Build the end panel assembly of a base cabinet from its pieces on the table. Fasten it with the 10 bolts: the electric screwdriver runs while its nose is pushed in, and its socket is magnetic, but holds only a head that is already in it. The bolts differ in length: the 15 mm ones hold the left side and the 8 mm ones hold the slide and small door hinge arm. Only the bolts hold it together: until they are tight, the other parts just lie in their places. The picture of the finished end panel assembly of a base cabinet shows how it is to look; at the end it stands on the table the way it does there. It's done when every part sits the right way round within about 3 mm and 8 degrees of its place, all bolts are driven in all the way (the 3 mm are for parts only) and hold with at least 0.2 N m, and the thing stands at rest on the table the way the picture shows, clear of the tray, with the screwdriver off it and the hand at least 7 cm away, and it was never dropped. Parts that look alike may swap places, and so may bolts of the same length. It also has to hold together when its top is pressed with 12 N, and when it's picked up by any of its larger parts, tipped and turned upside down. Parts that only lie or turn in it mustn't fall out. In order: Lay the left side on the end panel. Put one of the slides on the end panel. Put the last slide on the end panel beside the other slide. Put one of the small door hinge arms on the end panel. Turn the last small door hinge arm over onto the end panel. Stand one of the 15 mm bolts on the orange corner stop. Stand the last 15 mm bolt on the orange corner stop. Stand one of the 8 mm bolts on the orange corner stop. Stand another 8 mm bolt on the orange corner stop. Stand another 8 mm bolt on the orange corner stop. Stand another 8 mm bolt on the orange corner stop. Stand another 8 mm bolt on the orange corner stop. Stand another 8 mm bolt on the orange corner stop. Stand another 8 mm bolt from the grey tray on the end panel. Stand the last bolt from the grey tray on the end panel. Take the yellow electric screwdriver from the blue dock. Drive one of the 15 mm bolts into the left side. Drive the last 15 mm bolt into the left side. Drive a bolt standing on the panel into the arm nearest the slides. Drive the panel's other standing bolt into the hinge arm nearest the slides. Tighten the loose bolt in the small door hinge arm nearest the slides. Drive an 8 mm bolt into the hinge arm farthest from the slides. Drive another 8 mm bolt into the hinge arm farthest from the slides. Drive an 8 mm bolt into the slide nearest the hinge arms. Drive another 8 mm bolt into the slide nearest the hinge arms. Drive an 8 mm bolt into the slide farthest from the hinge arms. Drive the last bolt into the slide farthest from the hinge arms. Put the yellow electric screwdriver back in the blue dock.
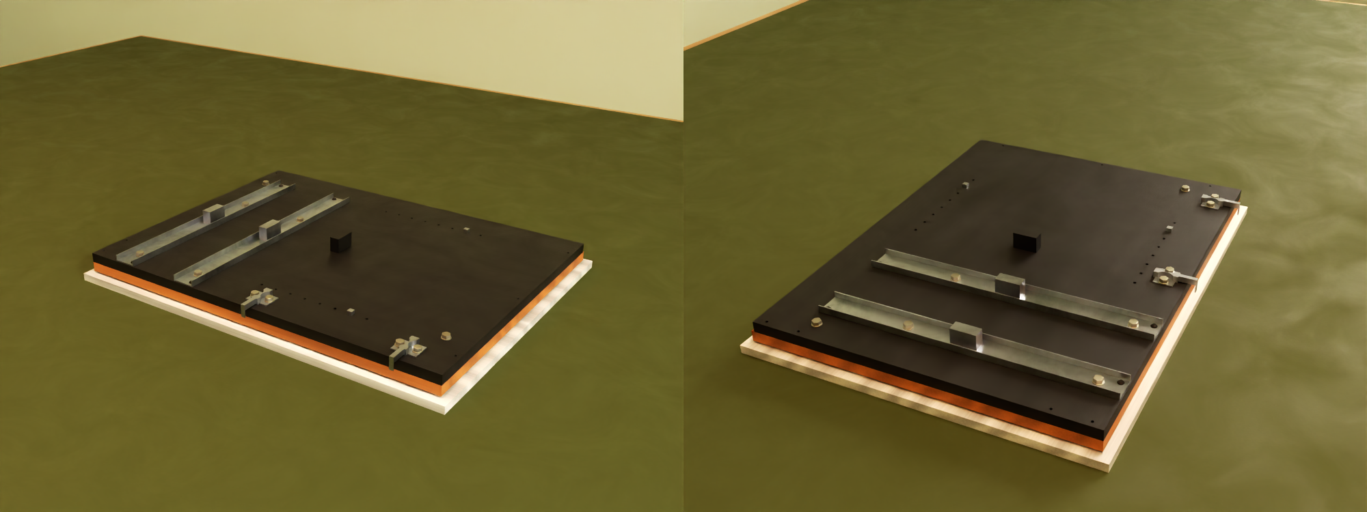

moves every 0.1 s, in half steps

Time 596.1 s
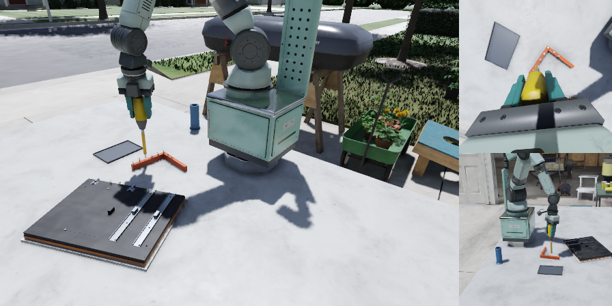C528 R431586465499599512600501498040e466459483

R489468487
R479466473
R466466454
R451474438
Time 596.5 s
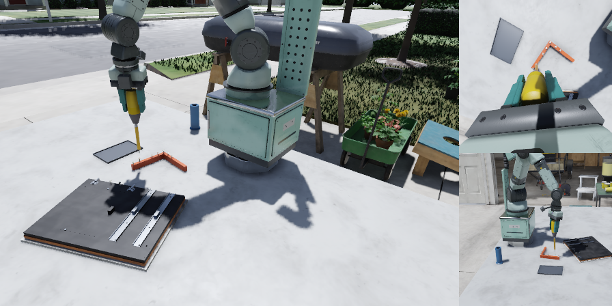C528 R428580462500599513600501498040e468457483

R441482425
R439486421502500500500
R437490419
R434500417500500500500
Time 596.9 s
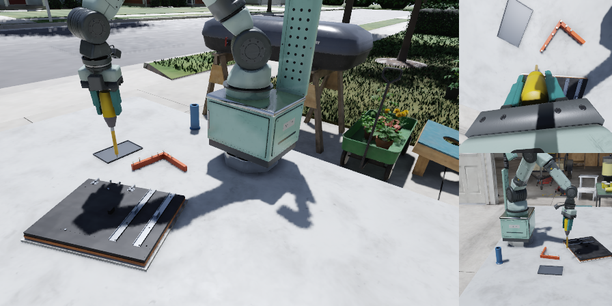C528 R413577443500599514600500499040e459464475

R432508417
R437514423500500500500e446558460
R449518436
R462522450
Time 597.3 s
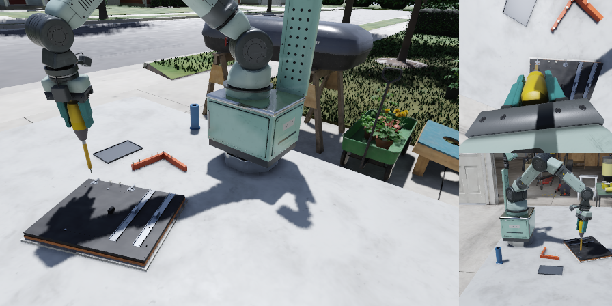C528 R400580427501599514600499498040e448476466

R477524471
R489524485
R496518498
R500512500500500500500
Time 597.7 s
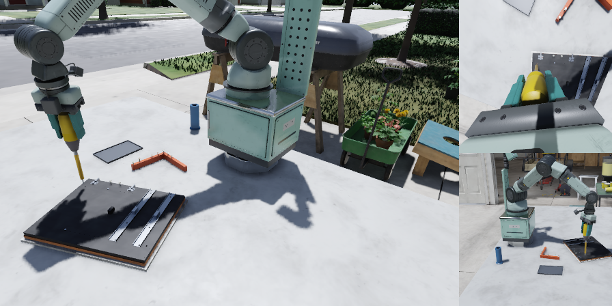C528 R397585423500599514600500498040e445481463

R500506500
R500502500
hold
hold
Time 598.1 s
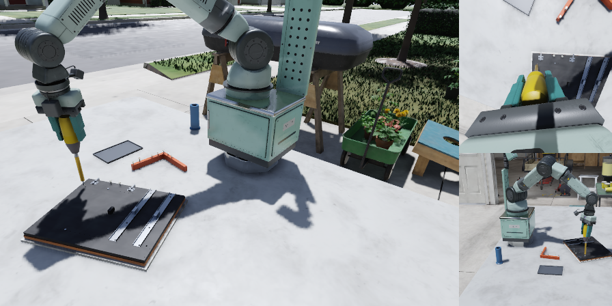C528 R397586423500599514600500498040e444482463

hold
hold
hold
hold
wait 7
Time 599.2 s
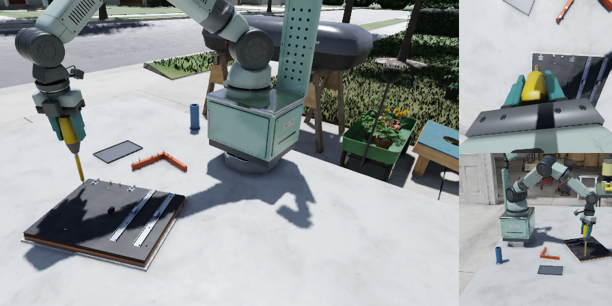C528 R397586423500599514600500498040e444482463

hold
hold
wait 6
R500500500
R502504502
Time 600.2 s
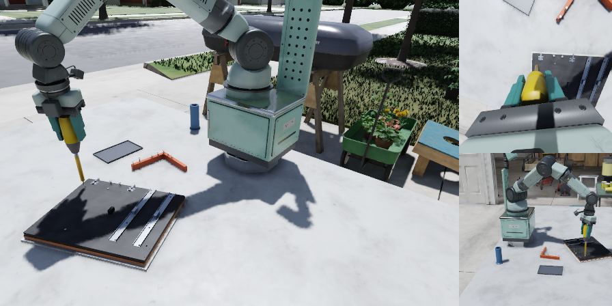C528 R397586423500599514600500498040e444482463

R502506502
R502504502
hold
R500498500
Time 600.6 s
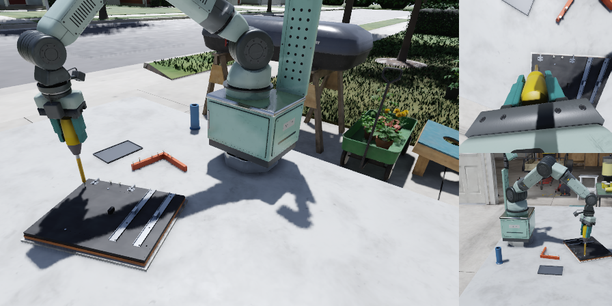C528 R397588423500599514600500498040e444482463

hold
hold
hold
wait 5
R500498502e504496496
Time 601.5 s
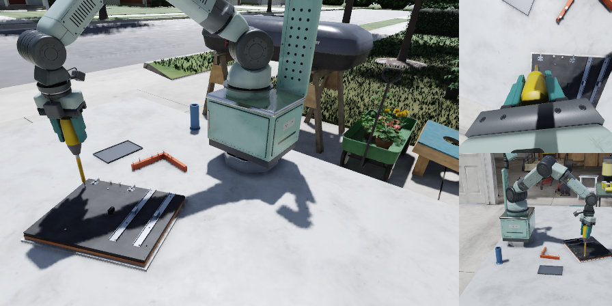C528 R397588423500599514600500498040e444482463

R500498502498500500500
hold
hold
hold
hold
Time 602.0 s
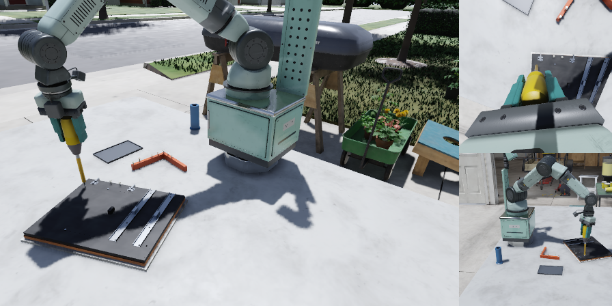C528 R397588424500599513600500498040e444482463

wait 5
R500500500
R500502500
R500502500
R500502500
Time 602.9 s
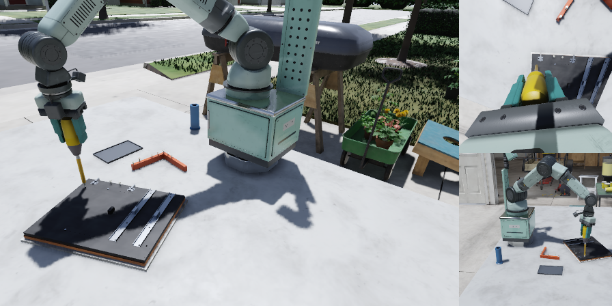C528 R397588424500599513600500498040e444482463

R500502500
R500502500
hold
hold
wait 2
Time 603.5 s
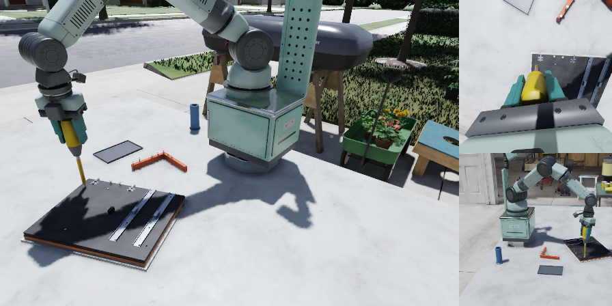C528 R397589424500599513600500498040e444482462

Re509494484
hold
hold
R500500502
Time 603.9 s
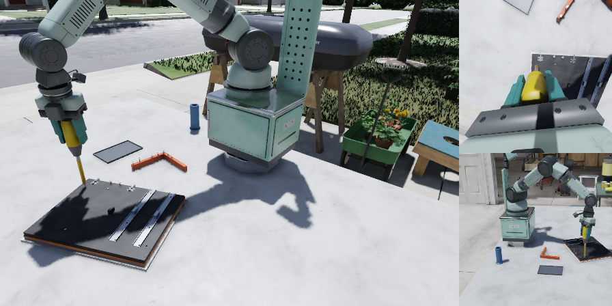C528 R397589424500599513600500498040e445482460

R500504500
R500506500
R500504500
R500504500
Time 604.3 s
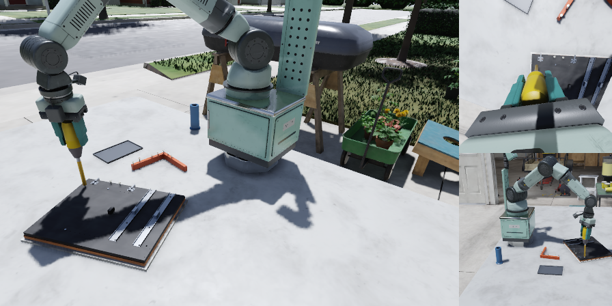C528 R397590424500599513600500498040e445482460

R500506500
R500506500
R500510500
hold
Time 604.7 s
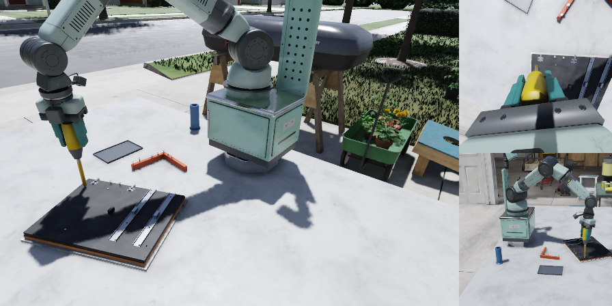C528 R397591423501599513600499498040e444483460

hold
hold
hold
hold
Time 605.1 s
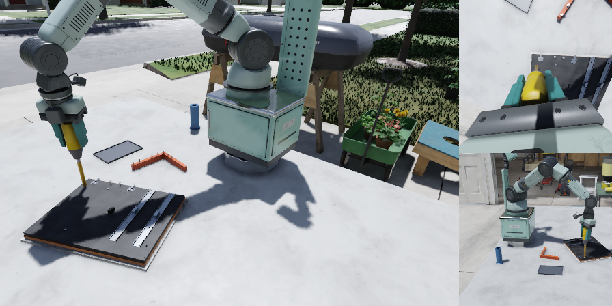C528 R397591423501599513600499498040e444483460

hold
hold
R500508502
hold
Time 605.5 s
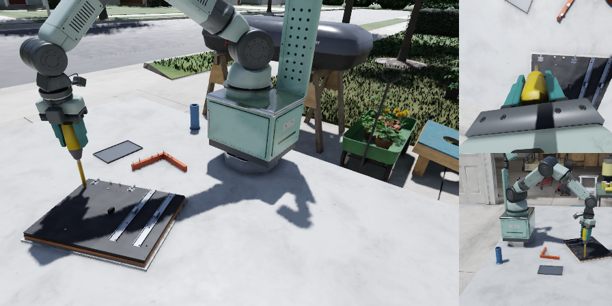C528 R397591424501599513600499498040e444483460

hold
hold
hold
hold
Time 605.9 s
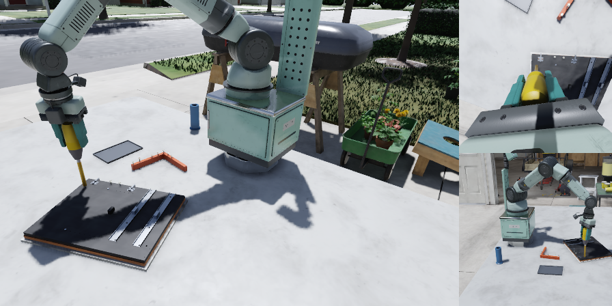C528 R397591424501599513600499498040e444483460

hold
hold
hold
hold
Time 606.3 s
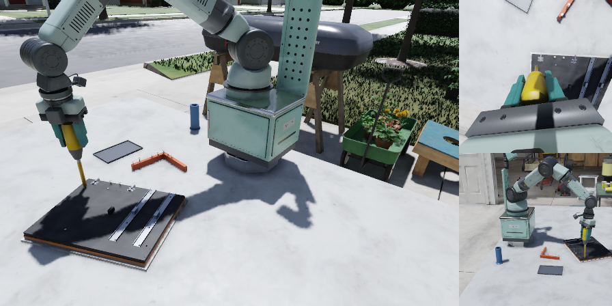C528 R397591424501599513600499498040e444483460

R502506500
hold
R500506500
hold
